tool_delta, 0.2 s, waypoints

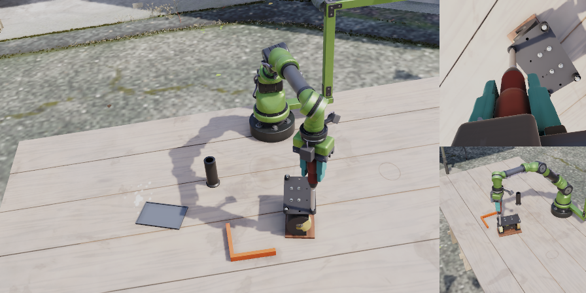R 148 958 1009, 0 100 0, -83 0 56, 35. Camera 1210, -7 64 77, 99 11 0

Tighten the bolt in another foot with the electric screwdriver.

R496501506501499502466
